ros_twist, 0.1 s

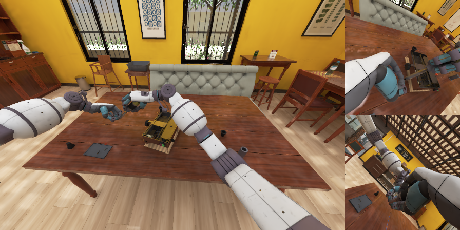R 767 253 281, 14 68 -72, -20 73 66, 22, tips 21 31 152, 33 74 154, 8 73 154. L 770 336 193, -40 -72 -56, -91 28 30, 0, tips 25 -49 133, 28 -66 135, 9 -56 79. Base. Head 0 38. Camera 216 0 663, 79 0 -62, 0 -100 0

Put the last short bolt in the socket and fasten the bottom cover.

right_twist: {linear: {x: 0.000, y: -0.019, z: 0.016}, angular: {x: 0.00, y: 0.00, z: 0.00}}
right_gripper: {position: 0.007}
right_thumb: {thumb_x: 0.000, thumb_y: 0.000, thumb_z: 0.000}
right_index: {index_x: 0.000, index_y: 0.000, index_z: 0.000}
right_middle: {middle_x: 0.000, middle_y: 0.000, middle_z: 0.000}
left_twist: {linear: {x: 0.000, y: 0.000, z: 0.000}, angular: {x: 0.00, y: 0.00, z: 0.00}}
left_gripper: {position: 0.000}
left_thumb: {thumb_x: 0.000, thumb_y: 0.000, thumb_z: 0.000}
left_index: {index_x: 0.000, index_y: 0.000, index_z: 0.000}
left_middle: {middle_x: 0.000, middle_y: 0.000, middle_z: 0.000}
cmd_vel: {linear: {x: 0.000, y: 0.000}, angular: {z: 0.00}}
head: {pan: 0.00, tilt: 0.00}
